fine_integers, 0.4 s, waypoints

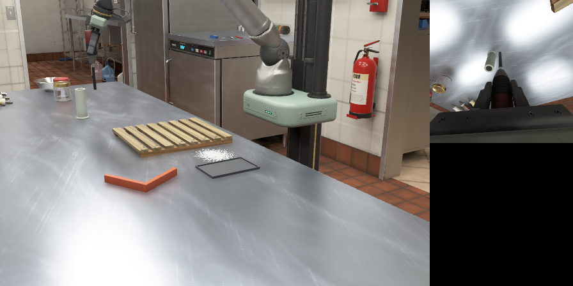R 703 -180 267, 29 -20 -94, 44 90 -5, 35. Base. Camera 1147 1540 455, -46 -84 -30, -88 48 0
70268,-17996,26713,6174,27336,-1878,3509,0,0,0

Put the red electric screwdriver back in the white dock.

73581,-26012,27311,5832,27285,-1043,2560,-1,6,0
